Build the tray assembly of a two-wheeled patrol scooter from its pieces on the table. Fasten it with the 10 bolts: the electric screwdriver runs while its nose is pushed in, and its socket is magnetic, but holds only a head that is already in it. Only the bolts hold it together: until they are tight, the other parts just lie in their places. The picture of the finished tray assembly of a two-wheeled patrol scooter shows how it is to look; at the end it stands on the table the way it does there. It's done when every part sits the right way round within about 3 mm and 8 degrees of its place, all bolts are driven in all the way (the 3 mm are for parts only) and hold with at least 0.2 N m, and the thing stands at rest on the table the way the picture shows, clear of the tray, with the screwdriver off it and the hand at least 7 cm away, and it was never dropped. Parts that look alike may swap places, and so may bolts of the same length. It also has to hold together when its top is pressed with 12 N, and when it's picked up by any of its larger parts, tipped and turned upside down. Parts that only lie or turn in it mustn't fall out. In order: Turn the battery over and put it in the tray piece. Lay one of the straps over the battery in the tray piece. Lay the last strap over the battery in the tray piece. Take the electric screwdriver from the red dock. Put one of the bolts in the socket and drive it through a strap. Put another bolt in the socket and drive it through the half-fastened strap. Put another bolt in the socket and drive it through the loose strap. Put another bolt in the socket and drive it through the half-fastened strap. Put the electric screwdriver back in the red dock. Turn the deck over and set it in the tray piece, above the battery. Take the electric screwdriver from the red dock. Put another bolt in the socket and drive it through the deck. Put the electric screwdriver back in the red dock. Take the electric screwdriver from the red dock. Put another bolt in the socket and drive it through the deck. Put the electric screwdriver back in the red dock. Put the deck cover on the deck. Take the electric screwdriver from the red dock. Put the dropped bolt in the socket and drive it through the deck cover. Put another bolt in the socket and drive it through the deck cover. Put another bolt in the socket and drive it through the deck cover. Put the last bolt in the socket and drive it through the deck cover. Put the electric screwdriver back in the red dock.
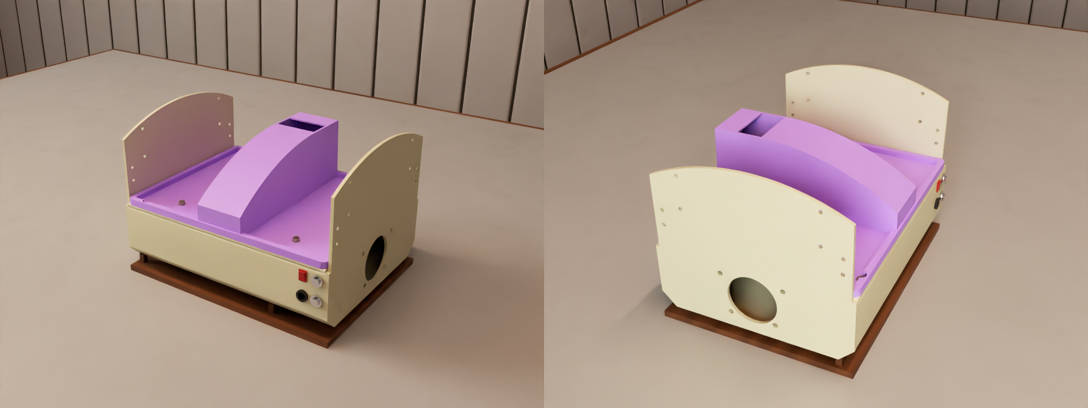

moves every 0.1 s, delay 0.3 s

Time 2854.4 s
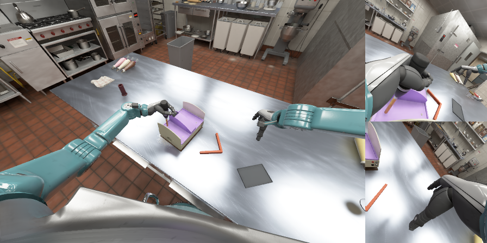C551 R586616334500600500520500598072t515488623i515606624m507543574e622533260 L489614356586521454452506412000t515456622i521453624m505461621e416594290 E511551

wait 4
L500502500
L500504500
L500506500
L500507500
hold
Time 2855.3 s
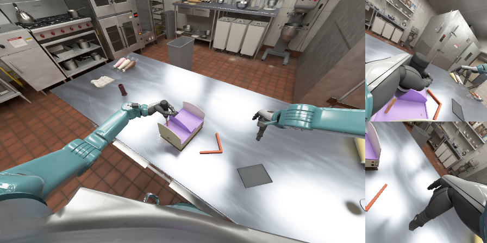C551 R586616334500600500520500598072t515488623i515606624m507543574e622533260 L489614356586521454452506412000t515456622i521453624m505461621e416594290 E511551

hold
L499505498499501500500
hold
L500505499
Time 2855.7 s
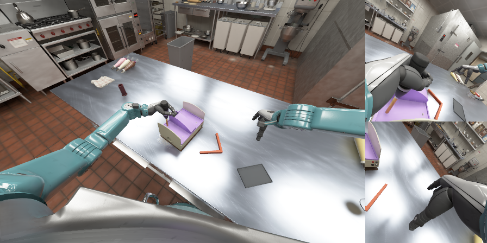C551 R586616335500600500520500598072t515488623i515606624m507543574e622533260 L489615356586522455452506412000t515456622i521453624m505461621e417594290 E511551

hold
hold
L500505498499501499500
hold
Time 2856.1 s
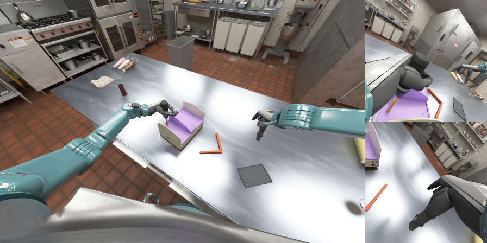C551 R586616335500600500520500598072t515488623i515606624m507543574e622533260 L489615356586523454452506413000t515456622i521453624m505461621e417594291 E511551

L500505499
hold
L500505499
hold
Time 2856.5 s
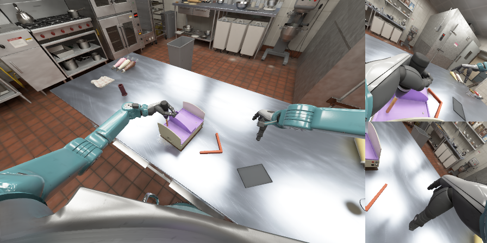C551 R586616335500600500520500598072t515488623i515606624m507543574e622533260 L489615356586523453451506413000t515456622i521453624m505461621e417594291 E511551

L500505499
L500505499499501499500
L500505498
L500505498
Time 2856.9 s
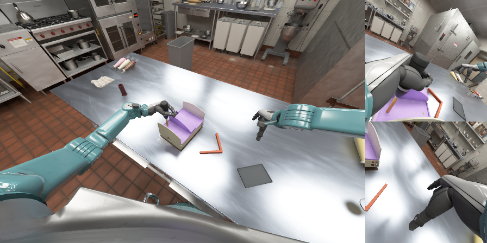C551 R586616335500600500520500598072t515488623i515606624m507543574e622533260 L489616356586523453451506413000t515456622i521453624m505461621e417593291 E511551

hold
Li496534477
L500505499
L500505499498501499500
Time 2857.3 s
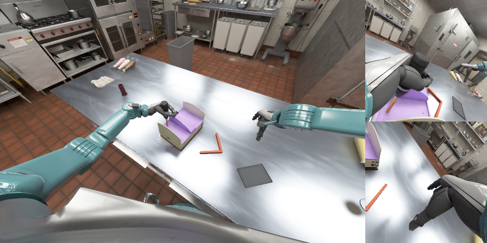C551 R586616335500600500520500598072t515488623i515606624m507543574e622533260 L489616356585523453450506413000t515456622i521453624m505461621e418593291 E511551

L500505499
hold
hold
hold
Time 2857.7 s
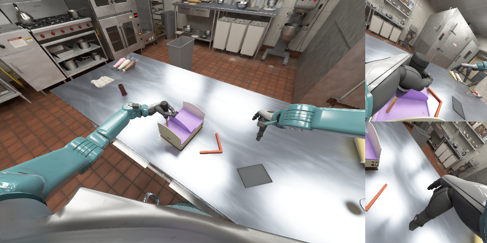C551 R586616335500600500520500598072t515488623i515606624m507543574e622533260 L489616356585522452450506414000t515456622i521452625m505461621e418593292 E511551

L500506498499501499500
hold
L499505499
hold
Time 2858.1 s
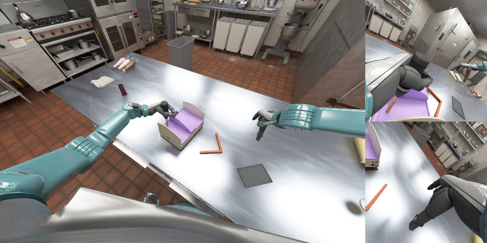C551 R586616335500600500520500598072t515488623i515606624m507543574e622533260 L489616356585522452450506414000t515456622i521452625m505461621e418593292 E511551

hold
L500500501500500501500
hold
hold
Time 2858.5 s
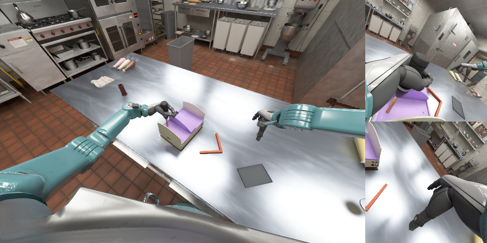C551 R586616335500600500520500598072t515488623i515606624m507543574e622533260 L489616356585522452450506414000t515456622i521452625m505461621e418593292 E511551

hold
hold
hold
hold
L500501499
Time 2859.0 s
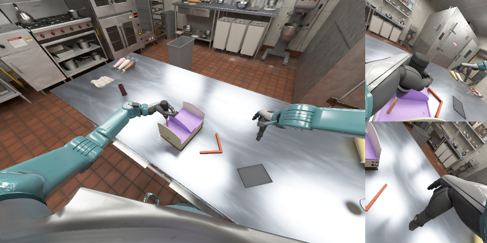C551 R586616335500600500520500598072t515488623i515606624m507543574e622533260 L489615356585523452450506414000t515456622i521452625m505461621e418593292 E511551

L500497499
L500494499
L501489500
L501487501
L502488502
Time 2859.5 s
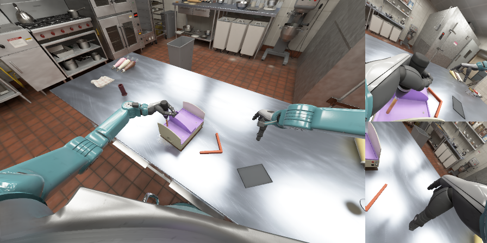C551 R586616334500600500520500598072t515488623i515606624m507543574e622533260 L489615356585523452450505414000t515456622i521452625m505461621e417593291 E511551

L502490502
L501494501
hold
hold
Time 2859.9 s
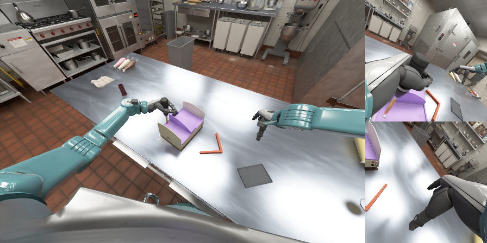C551 R586616334500600500520500598072t515488623i515606624m507543574e622533260 L489610357585522452450506414000t515456622i521452625m505461621e416592292 E511551

hold
hold
hold
hold
hold
hold
hold
hold
hold
hold
hold
Lt512470483
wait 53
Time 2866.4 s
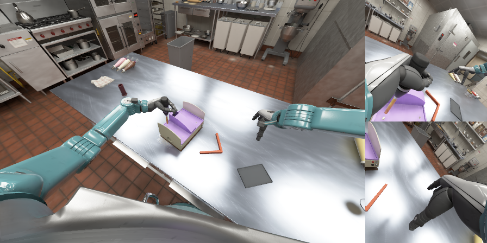C551 R586616334500600500520500598072t515488623i515606624m507543574e622533260 L490609357585522452450506414000t515456622i521453625m505461621e416592292 E511551

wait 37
L500497500
L501487500
L502475500
L501463499
L499457499
L499462500
L499473500
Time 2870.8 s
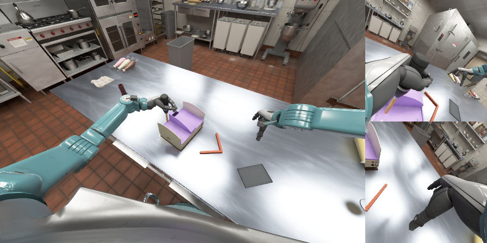C551 R586616334500600500520500598072t515488623i515606624m507543574e622533260 L490604357585522452449506414000t515456622i521453625m505461621e414591292 E511551

L499486500
Le497496502
L500498500
hold
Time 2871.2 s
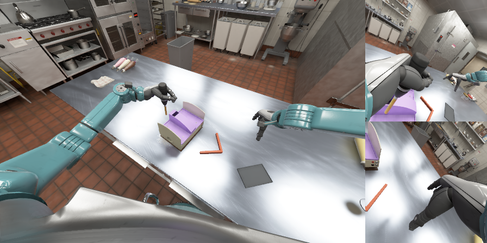C551 R586616334500600500520500598072t515488623i515606624m507543574e622533260 L490589356585523452450506414000t515456622i521453625m505461621e409587293 E511551

hold
hold
hold
hold
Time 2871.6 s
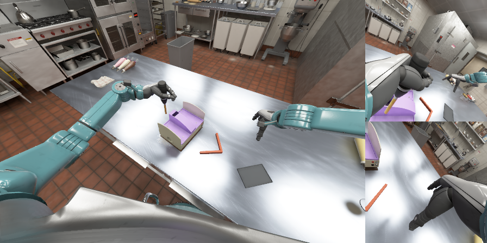C551 R586616334500600500520500598072t515488623i515606624m507543574e622533260 L490588357585522452450506414000t515456622i521453625m505461621e408587293 E511551

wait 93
L500498500
L500493499
L501489499
hold
hold
hold
hold
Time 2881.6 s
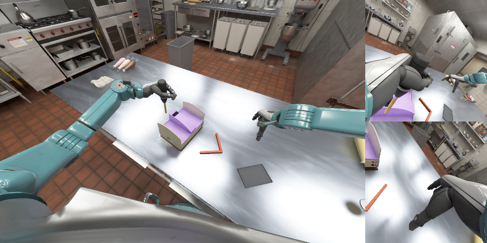C551 R586616334500600500520500598072t515488623i515606624m507543574e622533260 L490585356585522452449506414000t515456622i521453625m505461621e408586293 E511551

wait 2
B500501500
B502505500
L499499500 B505512500
B507520500
B510527500
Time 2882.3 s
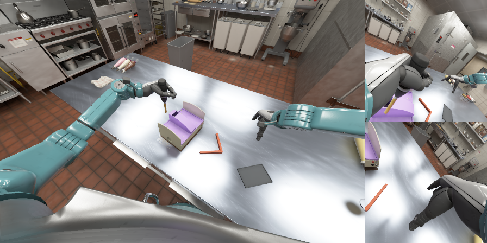C551 R586616334500600500520500598072t515488623i515606624m507543574e621533260 L490585356585522452450506414000t515456622i521453625m505461621e408586294 E511551

B512534500
B515540500
B517546500
B519551500
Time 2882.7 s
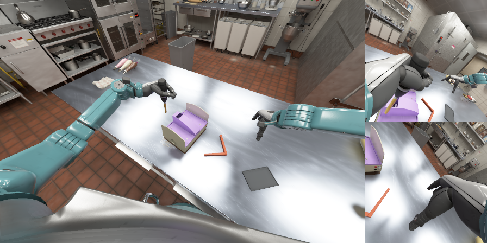C551 R586616335500600500520500598072t515488623i515606624m507543574e621533260 L490585356585522452450506414000t515456622i521453625m505461621e408586294 E511551

B520555500
B521559500
B523562500
B524564500
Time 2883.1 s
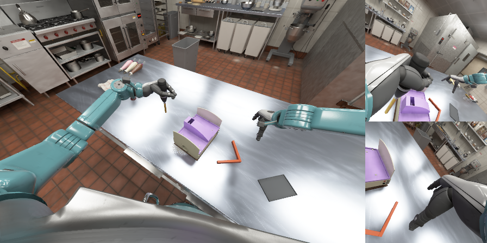C551 R586616334500600500520500598072t515488623i515606624m507543574e621533260 L490585356585522452450506414000t515456622i521453625m505461621e408586294 E511551

B524565500
B524565501
B523564501
B523562500
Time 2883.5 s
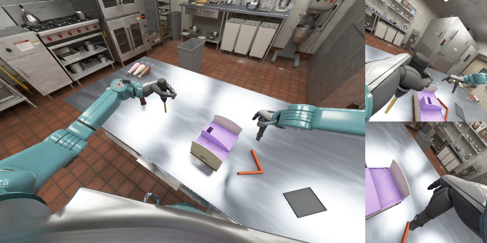C551 R586616334500600500520500598072t515488623i515606624m507543574e622533260 L490585356585522452450506414000t515456622i521453625m505461621e408586294 E511551

B522560500
B521557500
B519554500
B518549500
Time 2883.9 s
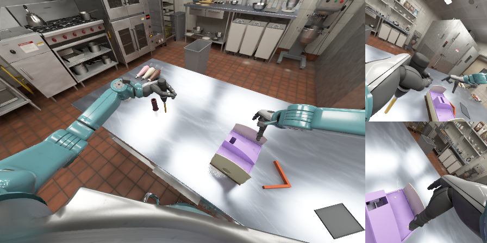C551 R586616334500600500520500598072t515488623i515606624m507543574e622533260 L490585356585522452450506414000t515456622i521453624m505461621e408586294 E511551

B516543500
B514537500
B511530500
B509523500
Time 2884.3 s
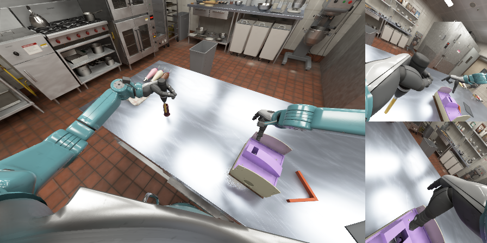C551 R586616334500600500520500598072t515488623i515606624m507543574e622533260 L490585356585522452450506414000t515456622i521453624m505461621e408586294 E511551

B506516500
B503509500
hold
hold
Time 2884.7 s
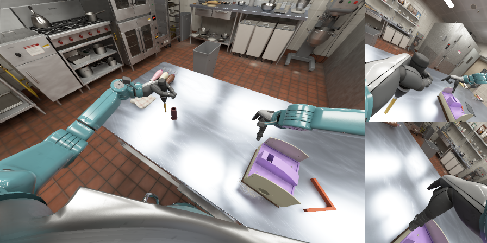C551 R586616334500600500520500598072t515488623i515606624m507543574e622533260 L490585356585522452450506414000t515456622i521453624m505461621e408586293 E511551

hold
hold
hold
hold
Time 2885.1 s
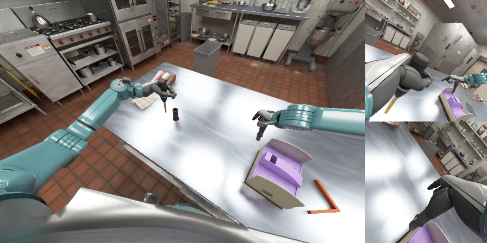C551 R586616334500600500520500598072t515488623i515606624m507543574e622533260 L490585356585522452449506414000t515456622i521453624m505461621e408586294 E511551

hold
hold
hold
hold
hold
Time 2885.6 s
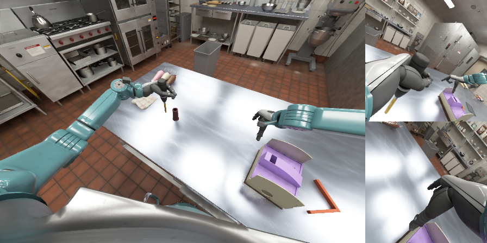C551 R586616334500600500520500598072t515488623i515606624m507543574e622533260 L490585356585522452450506414000t515456622i521453624m505461621e408586294 E511551

hold
hold
hold
hold
hold
hold
hold
hold
hold
hold
hold
hold
hold
hold
hold
hold
hold
hold
hold
hold
hold
hold
hold
hold
hold
hold
hold
hold
hold
hold
hold
hold
hold
hold
hold
hold
hold
hold
hold
hold
hold
hold
hold
hold
hold
hold
hold
hold
hold
hold
hold
hold
hold
hold
hold
hold
hold
hold
hold
hold
hold
hold
hold
hold
hold
hold
hold
hold
hold
hold
hold
hold
Li496534477
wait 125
R500499500 L500499500
L500498500
Re502504498 Le497506502
Le495511503
Re504509496 Le493512504
Re504509496 Le493511505
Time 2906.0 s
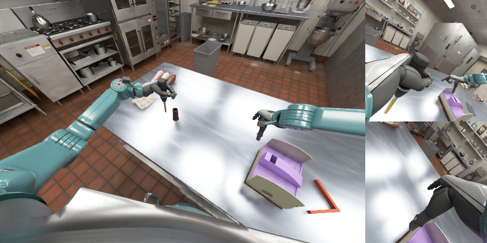C551 R586616335500600500520500598072t515488623i515606624m507543574e622533260 L490584356585522452450506414000t515456622i521453625m505461621e408586294 E511551

Re504510496 Le493512505
Re504510497 Le494512506
Re504510497 Le495511505
L500500500e495510505
